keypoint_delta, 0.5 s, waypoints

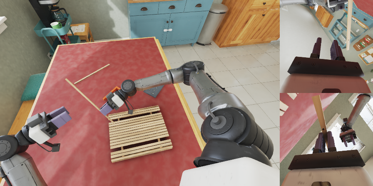R -182 547 284, -73 28 -62, 36 -61 -70, 11. L -281 412 201, 76 1 65, -62 33 71, 30. Base. Head -63 54. Camera 679, 0 81 59, 100 0 0

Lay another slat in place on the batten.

R468528418491423487493446501 L504504502500497501500497501 B500500500
